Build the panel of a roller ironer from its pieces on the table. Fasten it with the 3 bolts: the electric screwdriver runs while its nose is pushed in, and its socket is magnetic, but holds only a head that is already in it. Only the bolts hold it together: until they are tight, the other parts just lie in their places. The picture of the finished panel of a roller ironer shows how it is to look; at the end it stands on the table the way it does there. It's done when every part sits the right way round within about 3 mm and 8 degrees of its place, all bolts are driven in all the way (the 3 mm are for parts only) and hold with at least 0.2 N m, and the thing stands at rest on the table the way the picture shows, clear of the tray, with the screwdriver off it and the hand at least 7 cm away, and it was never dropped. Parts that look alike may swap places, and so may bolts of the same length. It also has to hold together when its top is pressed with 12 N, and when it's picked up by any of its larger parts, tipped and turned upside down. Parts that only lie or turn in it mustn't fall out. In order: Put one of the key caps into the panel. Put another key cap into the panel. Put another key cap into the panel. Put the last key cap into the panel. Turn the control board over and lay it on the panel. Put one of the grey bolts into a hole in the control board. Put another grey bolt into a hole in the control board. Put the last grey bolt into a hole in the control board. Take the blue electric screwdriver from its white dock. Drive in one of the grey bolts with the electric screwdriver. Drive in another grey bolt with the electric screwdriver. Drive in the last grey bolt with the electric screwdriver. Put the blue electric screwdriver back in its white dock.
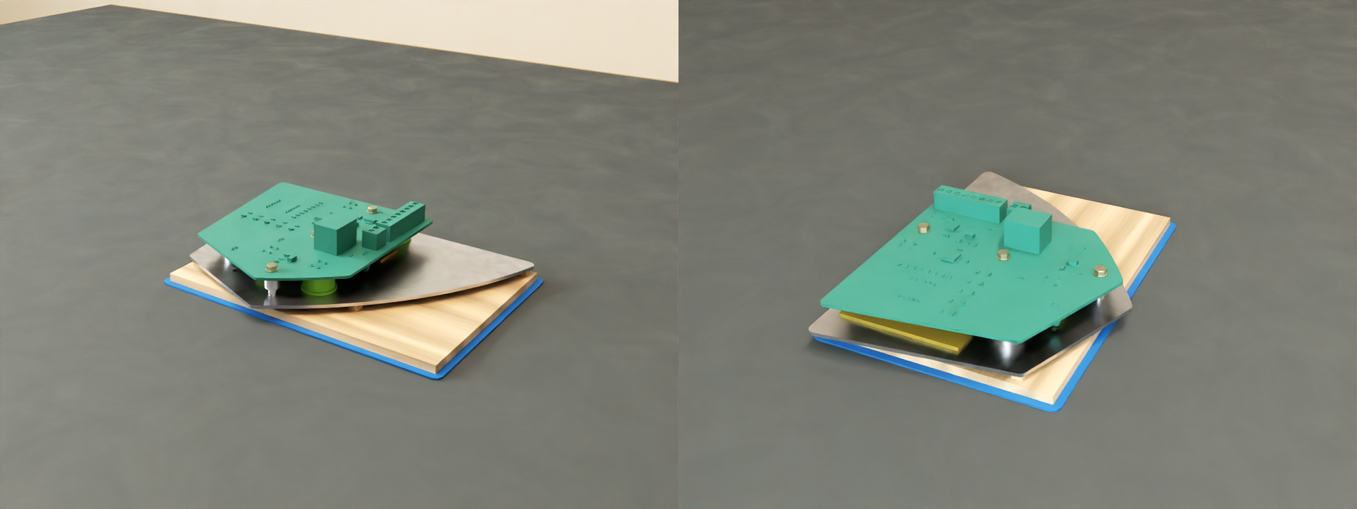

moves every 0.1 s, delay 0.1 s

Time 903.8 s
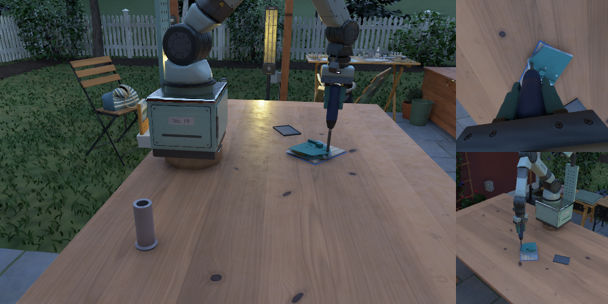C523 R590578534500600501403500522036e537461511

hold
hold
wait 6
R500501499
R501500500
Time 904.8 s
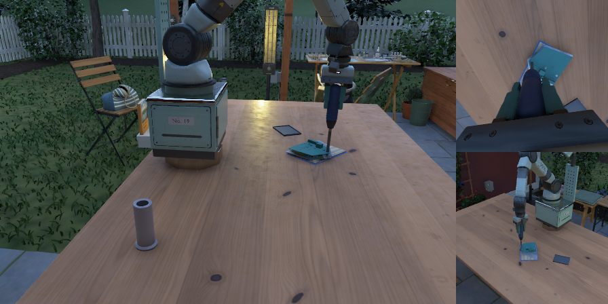C523 R590578534500600501403500523036e537461511

R501499500
R501499500
R501499500500499499500
R501499500500497499500
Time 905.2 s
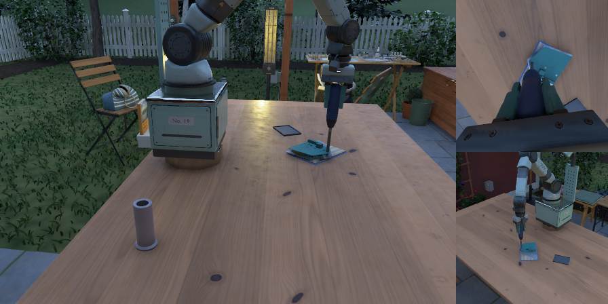C523 R590577534500600501403499523036e537461511

R501500500500496499500
R500500499500497499500
R500499499500498499500
hold
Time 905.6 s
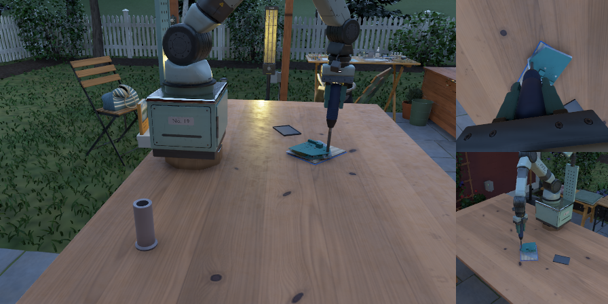C523 R590577534500600501402499518036e537461511

R501498500
hold
R500497500
hold
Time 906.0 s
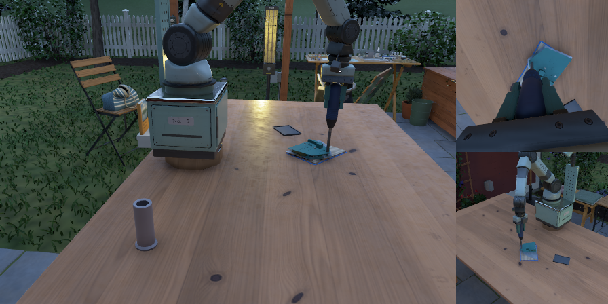C523 R590577534500600501402499518036e537461511

R500496499
hold
R500497499
R499498500
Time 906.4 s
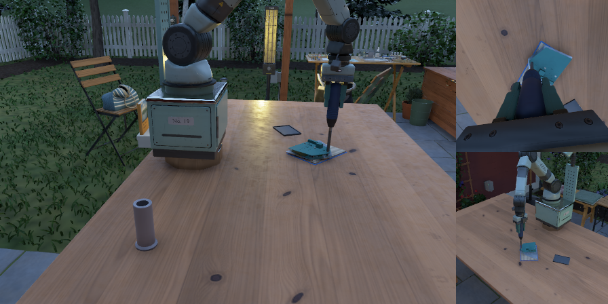C523 R590576533500600501402500518036e536460511

hold
hold
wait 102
R500497500
R500493500
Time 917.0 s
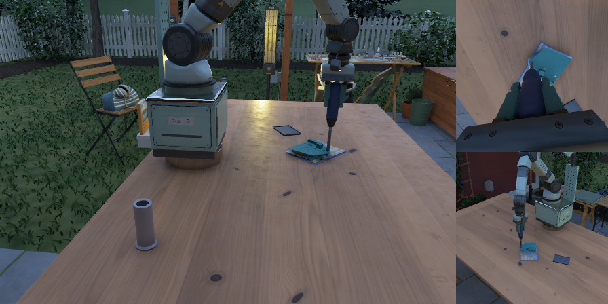C523 R590576533500600501402500518036e536460511

R500489497500502500500
R498485491500505501500
R494485480500510501500
R489488467500517500500
